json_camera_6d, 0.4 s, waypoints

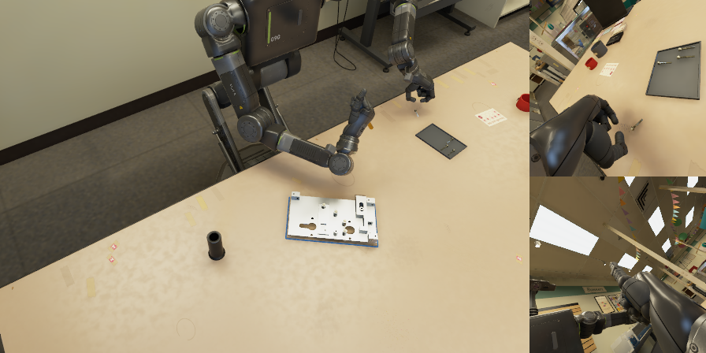R 261 -255 1256, -23 -94 26, 80 -34 -50, 0, tips 67 94 79, 21 38 75, 5 33 71, -11 28 66, -28 40 74. L 567 -277 1566, 0 64 77, -100 -6 6, 6, tips 18 -32 107, 18 -62 108, 6 -43 74, -10 -40 66, -21 -39 60. Base. Camera 1057, 0 -64 -77
{"right": {"position": [0.261, -0.255, 1.256], "rotation": [-0.553, -0.090, -0.829, 0.800, -0.336, -0.497], "gripper": 0.000, "thumb": [0.067, 0.094, 0.079], "index": [0.021, 0.038, 0.075], "middle": [0.005, 0.033, 0.071], "ring": [-0.011, 0.028, 0.066], "little": [-0.028, 0.040, 0.074]}, "left": {"position": [0.567, -0.277, 1.566], "rotation": [-0.086, 0.767, -0.636, -0.996, -0.065, 0.056], "gripper": 0.006, "thumb": [0.018, -0.032, 0.107], "index": [0.018, -0.062, 0.108], "middle": [0.006, -0.043, 0.074], "ring": [-0.010, -0.040, 0.066], "little": [-0.021, -0.039, 0.060]}, "base": [0.000, 0.000, 0.000]}

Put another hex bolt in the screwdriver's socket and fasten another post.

{"right": {"position": [0.261, -0.256, 1.256], "rotation": [-0.555, -0.091, -0.827, 0.798, -0.340, -0.498], "gripper": 0.000, "thumb": [0.064, 0.096, 0.080], "index": [0.022, 0.039, 0.071], "middle": [0.005, 0.034, 0.065], "ring": [-0.011, 0.031, 0.061], "little": [-0.028, 0.040, 0.072]}, "left": {"position": [0.568, -0.270, 1.560], "rotation": [-0.511, 0.660, -0.551, -0.860, -0.392, 0.328], "gripper": 0.005, "thumb": [0.018, -0.032, 0.107], "index": [0.018, -0.062, 0.108], "middle": [0.006, -0.043, 0.074], "ring": [-0.010, -0.041, 0.066], "little": [-0.021, -0.039, 0.059]}, "base": [0.000, 0.000, 0.000]}
